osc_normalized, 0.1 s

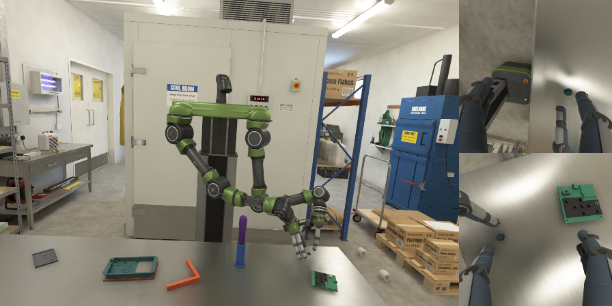R 419 423 812, 31 41 -86, 91 -39 14, 126, tips 0 -75 146, 12 74 147, -12 74 147. L 303 498 809, -12 -21 -97, 99 -2 -12, 126, tips 0 75 146, 12 -74 147, -12 -74 147. Base. Camera 1473 0 1433, -98 5 -17, 4 100 6

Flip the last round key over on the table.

[0.001, 0.003, -0.006, 0.000, 0.000, 0.000, -1.00, 0.000, 0.000, 0.000, 0.000, 0.000, 0.000, 0.000, 0.000, 0.000, 0.000, 0.002, -0.006, 0.000, 0.000, 0.000, -1.00, 0.000, 0.000, 0.000, 0.000, 0.000, 0.000, 0.000, 0.000, 0.000, 0.000, 0.000, 0.000]
